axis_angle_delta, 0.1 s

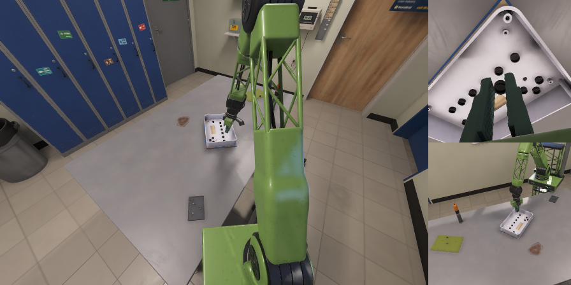R 755 51 82, 7 12 -99, -89 46 0, 15. Base. Head -4 46. Camera 20 189 745, 69 -5 -72, -7 -100 0

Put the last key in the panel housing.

position: -0.2 2.8 -1.5; rotation: 0.15 -0.06 0.99 9.6; gripper: 0.8
base: 0.0 0.0 0.0
